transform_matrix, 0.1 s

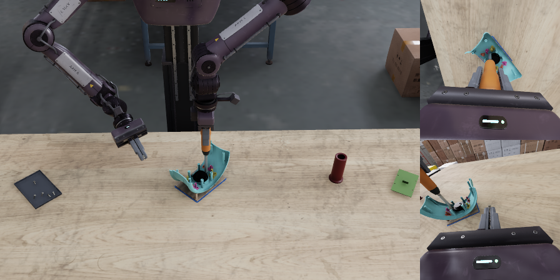R 416 -119 96, 79 50 -36, 48 -87 -16, 2. L 429 89 186, 0 -1 -100, 100 0 0, 35. Base. Camera 1567 87 1176, -75 1 -66, 1 100 0
right matrix: 0.393 0.476 0.787 0.416 0.051 -0.866 0.498 -0.119 0.918 -0.156 -0.364 0.096; gripper: 0.002
left matrix: 0.000 1.000 0.000 0.429 1.000 0.000 -0.006 0.089 -0.006 0.000 -1.000 0.186; gripper: 0.035
base: 0.000 0.000 0.000

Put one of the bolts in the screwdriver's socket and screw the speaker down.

right matrix: 0.233 0.539 0.809 0.411 0.069 -0.839 0.540 -0.075 0.970 -0.070 -0.233 0.101; gripper: 0.000
left matrix: -0.001 1.000 -0.003 0.428 1.000 0.001 -0.006 0.090 -0.006 -0.003 -1.000 0.182; gripper: 0.000
